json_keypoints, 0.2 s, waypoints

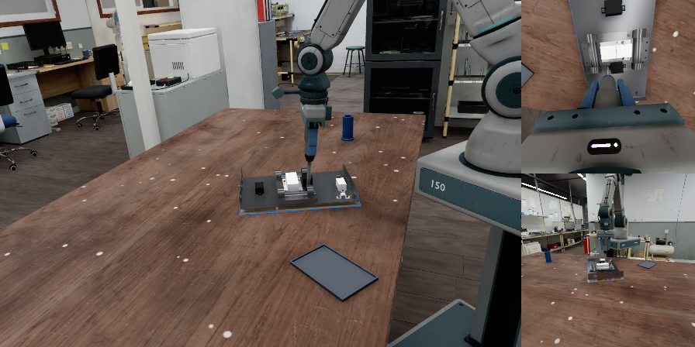R 274 -368 140, 5 -5 -100, -51 -86 1, 34. Base. Camera 864 394 497, -45 -80 -40, -85 52 -7
{"arm": {"points": [267.6, -362.7, 260.2, 287.6, -345.1, 140.1, 260.0, -391.5, 140.8]}, "base": [0.0, 0.0, 0.000]}

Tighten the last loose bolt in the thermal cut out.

{"arm": {"points": [272.9, -367.3, 261.2, 282.2, -363.2, 141.2, 272.0, -380.4, 141.5]}, "base": [-0.1, 0.0, -0.001]}
